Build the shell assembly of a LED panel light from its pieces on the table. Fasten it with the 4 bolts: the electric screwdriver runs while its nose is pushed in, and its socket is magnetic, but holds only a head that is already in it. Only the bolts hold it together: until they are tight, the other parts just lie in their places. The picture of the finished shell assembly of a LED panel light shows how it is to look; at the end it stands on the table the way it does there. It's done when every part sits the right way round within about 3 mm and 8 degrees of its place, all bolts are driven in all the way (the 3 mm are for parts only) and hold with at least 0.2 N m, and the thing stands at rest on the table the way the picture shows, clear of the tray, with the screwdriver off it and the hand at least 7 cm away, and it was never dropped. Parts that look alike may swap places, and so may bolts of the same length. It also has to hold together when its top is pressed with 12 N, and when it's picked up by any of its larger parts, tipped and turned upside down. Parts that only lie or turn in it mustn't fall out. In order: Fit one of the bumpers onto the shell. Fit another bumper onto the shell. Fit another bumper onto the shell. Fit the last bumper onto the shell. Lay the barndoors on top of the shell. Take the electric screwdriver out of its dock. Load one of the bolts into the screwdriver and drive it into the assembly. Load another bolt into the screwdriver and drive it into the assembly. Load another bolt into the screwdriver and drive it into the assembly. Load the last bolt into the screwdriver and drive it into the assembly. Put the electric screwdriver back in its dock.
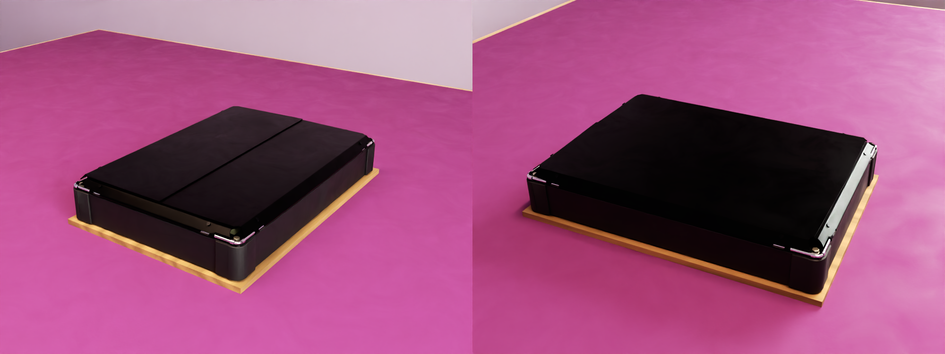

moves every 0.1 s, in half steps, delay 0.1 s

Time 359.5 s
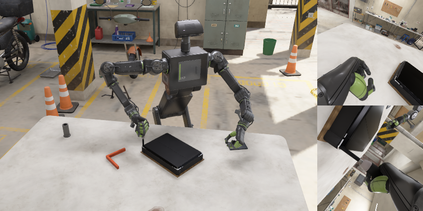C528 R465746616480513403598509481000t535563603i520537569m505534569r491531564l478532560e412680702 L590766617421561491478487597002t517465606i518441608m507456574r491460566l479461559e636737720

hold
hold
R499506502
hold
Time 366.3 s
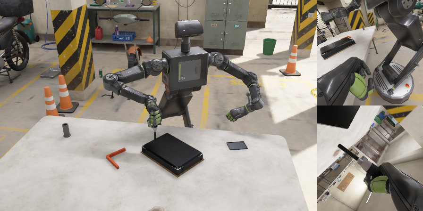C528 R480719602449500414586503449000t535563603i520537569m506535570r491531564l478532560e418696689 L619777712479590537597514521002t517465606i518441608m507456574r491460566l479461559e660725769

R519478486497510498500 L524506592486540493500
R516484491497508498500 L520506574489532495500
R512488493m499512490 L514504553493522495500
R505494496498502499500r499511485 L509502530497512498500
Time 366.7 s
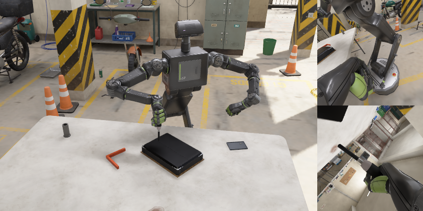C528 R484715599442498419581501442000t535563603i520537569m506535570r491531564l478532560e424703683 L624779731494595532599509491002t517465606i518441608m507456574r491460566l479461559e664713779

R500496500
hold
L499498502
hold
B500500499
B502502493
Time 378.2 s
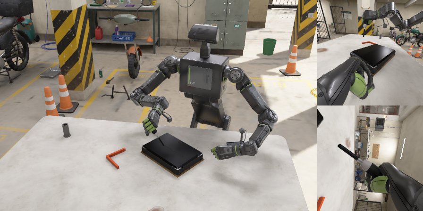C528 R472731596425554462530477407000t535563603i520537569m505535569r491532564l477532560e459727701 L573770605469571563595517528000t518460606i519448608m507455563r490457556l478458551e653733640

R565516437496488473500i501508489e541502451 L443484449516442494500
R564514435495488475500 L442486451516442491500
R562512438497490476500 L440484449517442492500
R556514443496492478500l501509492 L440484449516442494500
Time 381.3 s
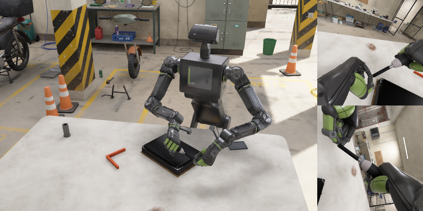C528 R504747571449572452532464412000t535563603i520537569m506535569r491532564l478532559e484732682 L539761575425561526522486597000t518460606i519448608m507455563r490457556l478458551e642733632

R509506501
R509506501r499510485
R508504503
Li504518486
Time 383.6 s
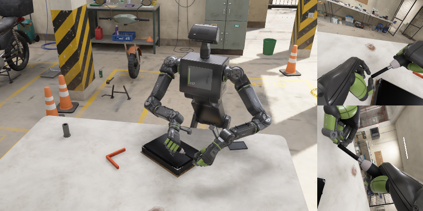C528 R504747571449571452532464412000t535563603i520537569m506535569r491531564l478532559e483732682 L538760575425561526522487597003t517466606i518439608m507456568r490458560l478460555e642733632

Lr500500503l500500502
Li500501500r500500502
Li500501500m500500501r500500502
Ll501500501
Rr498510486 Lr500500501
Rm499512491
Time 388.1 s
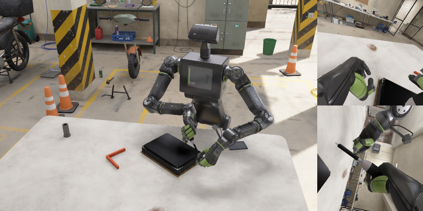C528 R525736589432537436563486424000t535563603i520537569m506535569r491531564l478532559e481732683 L543759574425561526522487597002t518465606i518440608m506457574r490460566l479461559e645731632

R572488551497484539500e524492480 L510488500
R560494543497486532500l500509493 L510486500
R542506531499492523500m499512490 L508488498
R523514520501496513500 L507490500
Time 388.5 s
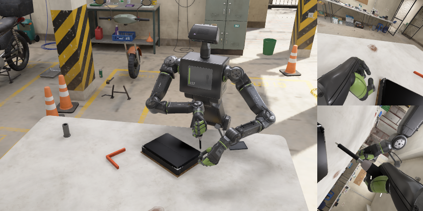C528 R540734600433515428574504432000t535563603i520537569m506535569r491531564l478532559e486731680 L545757573425561526523487596002t518465606i518440608m506457574r490460566l479461559e647730632

R509514511r499511486 L504492501
R502510504
Rl501509493 L501496503
hold
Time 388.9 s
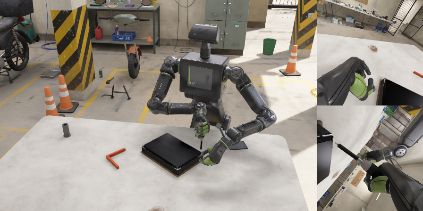C528 R543737602433511426574509434000t535563603i520537569m505535569r491532564l477532559e487733681 L546756573425561526523487596002t518465606i518440608m506457574r490460566l479461559e648729632

R498496503500500500500m500512491r500510485
hold
hold
hold
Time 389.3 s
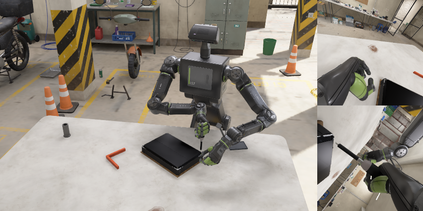C528 R543737602433511426574509434000t535563603i520537569m505535569r491532564l477532559e487733681 L547756573425561526523487596002t518465606i518440608m506457574r490460566l479461559e648729632

R501498503
R503500502
R506504502l502509492
R503508502
R501512503
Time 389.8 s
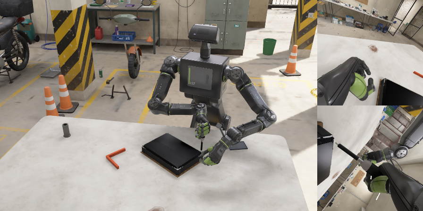C528 R544738602433510426574509434000t535563603i520537569m505535569r491532564l478532559e488733681 L547756573425561526523486596002t518465606i518440608m506457574r490460566l479461559e648729632

R498512503
R499508502r499510485
R499502502m500512490
hold
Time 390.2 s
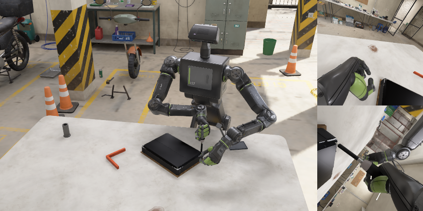C528 R544741601433511426574509434000t535563603i520537569m505535569r491532564l478532559e488734681 L547756573425561526523486596002t518465606i518440608m506457574r490460566l479461559e648729632

Rl501509493
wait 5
R499498502
R499500502
R501500503r498510485
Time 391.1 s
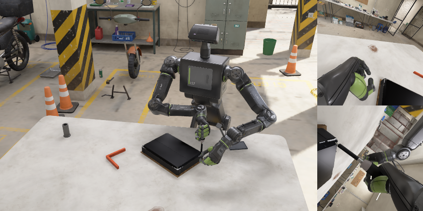C528 R544741601433511426574509434000t535563603i520537569m506535569r491532564l478532559e488734681 L547756573425561526523487596002t518465606i518440608m506457574r490460566l479461559e648729632

R501500503
R501500503
R501500506
R500500507
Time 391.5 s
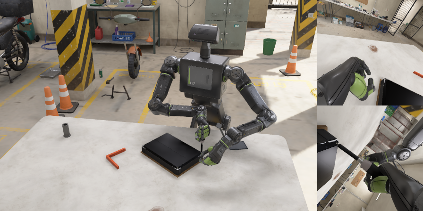C528 R544742601433511426574509434000t535563603i520537569m506535569r490531564l478532559e489734682 L547756573425561526523486596002t518465606i518440608m506457574r490460566l479461559e648729632

R498500506
Rr499510485
R496500502
R494500501m499512491
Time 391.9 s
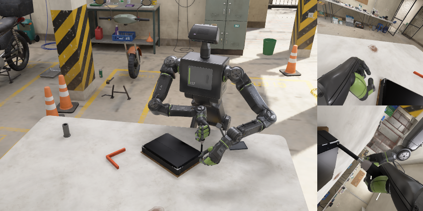C528 R544742602433511426574509434000t535563603i520537569m506535569r491531564l478532559e489735682 L547756573425561526523486596002t518465606i518440608m506457574r490460566l479461559e648729632

R496500499
R498500499
R499500497
R501500498
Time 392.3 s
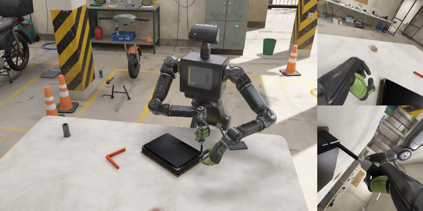C528 R544743601433511427574509434000t535563603i520537569m505535569r491532564l478532559e488735682 L547756573425561526523487596002t518465606i518440608m506457574r490460566l479461559e648729632

R502500501r500510485
R502498504
R503496507
R502496508
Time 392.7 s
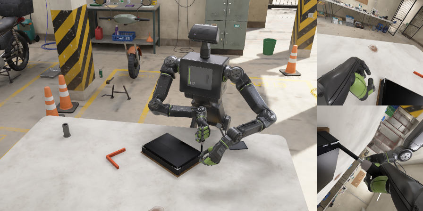C528 R544743601433511426574509434000t535563603i520537569m505535569r491532564l478532559e489735682 L547756573425561526523486596002t518465606i518440608m506457574r490460566l479461559e648729632

R499498509m500512490
R497500508
R497502505
R496502502
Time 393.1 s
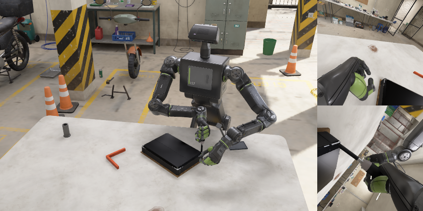C528 R544743602433510426574509434000t535563603i520537569m505535569r491532564l478532559e489735682 L547756573425561526523487596002t518465606i518440608m506457574r490460566l479461559e648729632

R496500499
hold
R500500500r499510485
hold
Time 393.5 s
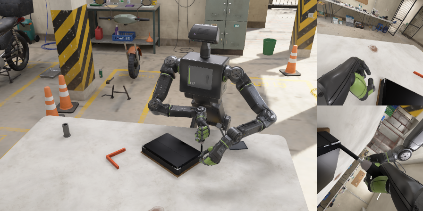C528 R544743602433511427574509434000t535563603i520537569m505535569r491532564l478532559e488735682 L547756573425561526523487596002t518465606i518440608m506457574r490460566l479461559e648729632

R501498503
hold
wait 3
Re578620606
hold
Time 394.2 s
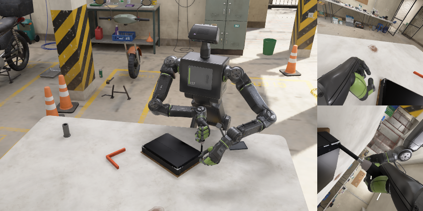C528 R544743601433511426574509434000t535563603i520537569m505535569r491532564l478532559e489735682 L547756573425561526523487596002t518465606i518440608m506457574r490460566l479461559e648729632

R489506505l501509494
R496506502
R496508499
R496508499
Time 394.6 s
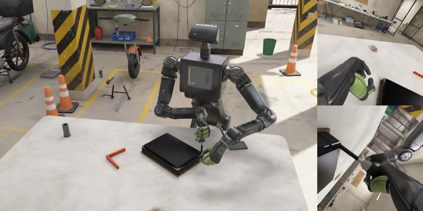C528 R544744601433511426574509434000t535563603i520537569m505535569r491532564l478532559e499750696 L547756573425561526523487596002t518465606i518440608m506457574r490460566l479461559e648729632

R494508501
R496508502r499510485
R497508501
R497508501
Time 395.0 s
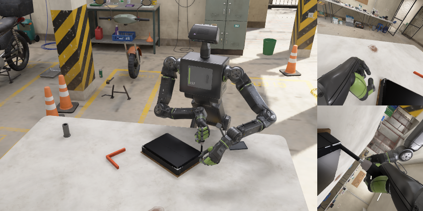C528 R543744601433512426575508434000t535563603i520537569m505535569r491532564l478532560e498751696 L547756573425561526523487596002t518465606i518440608m506457574r490460566l479461559e648729632

Rl501508493
Rm500512491
hold
hold
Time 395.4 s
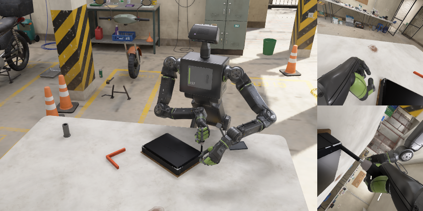C528 R543745601434512426575509434000t535563603i520537569m505535569r491532564l477532559e499751696 L547756573425561526523487596002t518465606i518440608m506457574r490460566l479461559e648729632

R496506502
hold
hold
R498508503i501507489
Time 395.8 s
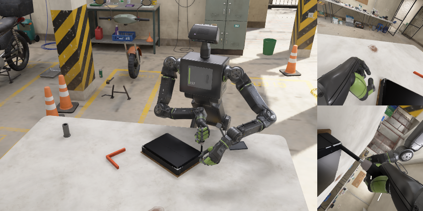C528 R543745601434513426575509434000t535563603i520537569m505535569r491532564l477532559e498751696 L547756573425561526523487596002t518465606i518440608m506457574r490460566l479461559e648729632

Rl501508493
R497506501498500503500
R497506501
hold
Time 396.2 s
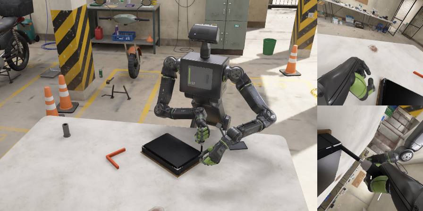C528 R543745601434512426575508434000t535563603i520537569m505535569r491532564l477532559e498751696 L547756573425561526523487596002t518465606i518440608m506457574r490460566l479461559e648729632

Ri500508489
R496508502
Rl501509492
hold
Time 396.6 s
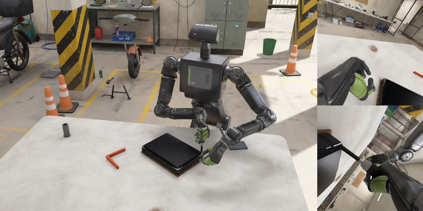C528 R543745601434512426575508434000t535563603i520537568m505535569r491532564l477532559e498751696 L547756573425561526523487596002t518465606i518440608m506457574r490460566l479461559e648729632

hold
hold
hold
hold
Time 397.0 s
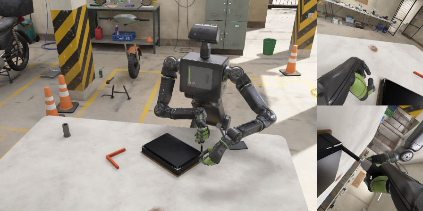C528 R543745601434513426575508434000t535563603i520537568m505535569r491532564l477532559e498751696 L547756573425561526523487596002t518465606i518440608m506457574r490460566l479461559e648729632

hold
Rl502509493
Rm501512490
R498508503
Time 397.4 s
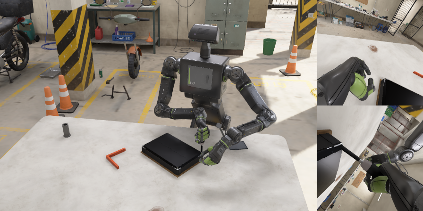C528 R543745601434513426575508434000t535563603i520537568m505535569r491532564l478532559e498751696 L547756573425561526523487596002t518465606i518440608m506457574r490460566l479461559e648729632

hold
Ri499508489
R497506501m500512490
hold
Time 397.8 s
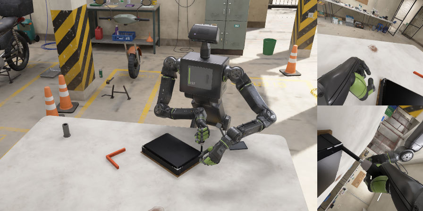C528 R543746601434512426575508434000t535563603i520537569m506535569r491532564l478532559e498751696 L547756573425561526523487596002t518465606i518440608m506457574r490460566l479461559e648729632

Ri500508489
R496508502m499512490
hold
hold
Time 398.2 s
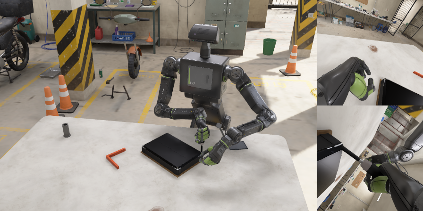C528 R543746601434512426575508435000t535563603i520537569m506535569r491532564l478532559e498751696 L547756573425561526523487596002t518465606i518440608m506457574r490460566l479461559e648729632

hold
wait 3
Re612564596
hold
R494508505
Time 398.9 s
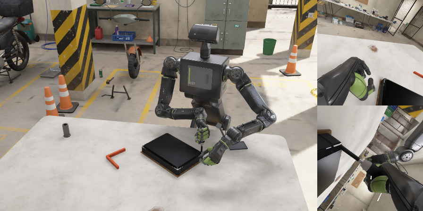C528 R544745601434513426575508435000t535563603i520536568m505534569r491532563l478532559e505755701 L546756573425561526523486596002t518465606i518440608m506457574r490460566l479461559e648729632

Rl501509493
Rm500512491
R496506502
hold
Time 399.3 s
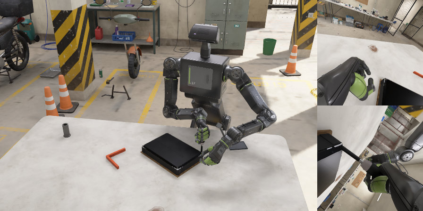C528 R543746601434512426575509434000t535563603i520537568m505535569r491532563l478532559e512759708 L547756573425561526523487596002t518465606i518440608m506457574r490460566l479461559e648729632

hold
hold
R497508501i500508490
hold
hold
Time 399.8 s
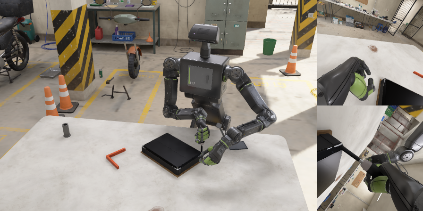C528 R543746601434512426575508434000t535563603i520537569m505535569r491532563l478532559e513759708 L547756573425561526523487596002t518465606i518440608m506457574r490460566l479461559e648729632

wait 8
Rm501512490
Rr500510486
Ri501508490
hold
hold
Rm500512491
Ri500508490
hold
Rl501508492
R496504502m499512490
R498500503e488498497
R498492503e479494485
R496482502e473488476
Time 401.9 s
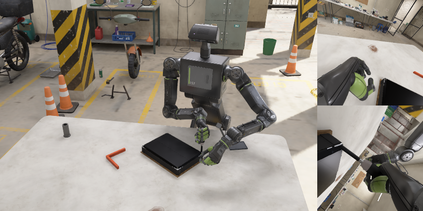C528 R543745601434512426575509434000t535563603i520537569m505535569r491532563l478532559e512758707 L547756573425561526523487596002t518465606i518440608m506457574r490460566l479461559e648729632

R492466502r499510486l501509493e465480466
R484444501e456470455
R465444505499504502500e452472465
R444454508500506500500
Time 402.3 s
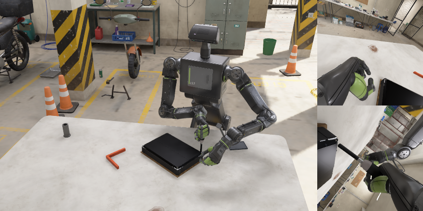C528 R542739601433511426575509434000t535563603i520537569m505535569r491532563l478532559e504754700 L547756573425561526523486596002t518465606i518440608m506457574r490460566l479461559e648729632

R421468509500510500500
R407480509500512500500
R399490509500512500500e440492520
R397492509500512500500m500512491
